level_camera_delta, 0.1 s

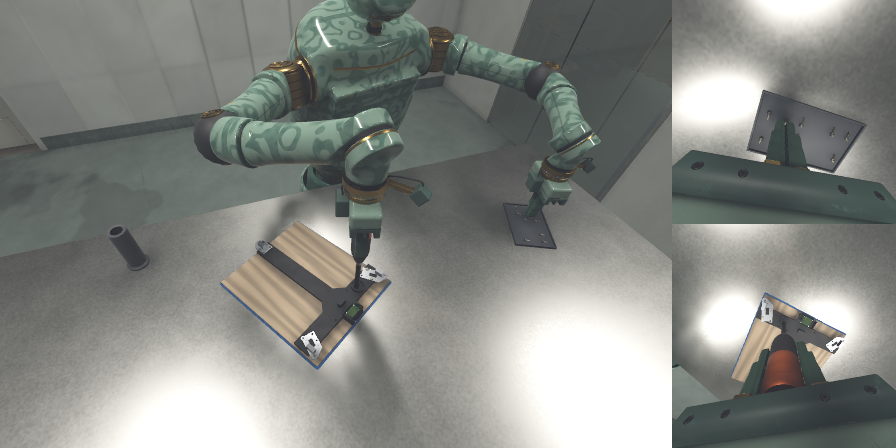R 44 468 390, -1 100 0, 0 0 -100, 36. L 510 621 623, 0 100 0, -3 0 -100, 2. Base. Camera 643, 0 73 68, 100 0 0

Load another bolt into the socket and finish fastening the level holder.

R500504501500500500490 L490480501497511501499 B500500500
